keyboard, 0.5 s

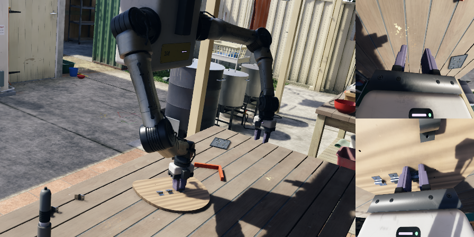R 108 776 1514, 1 100 0, 87 0 49, 19. L 483 612 1781, 0 100 0, -74 0 67, 36. Base. Camera 801, 4 30 95, 99 -13 0

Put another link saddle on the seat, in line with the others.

R> f1 z15
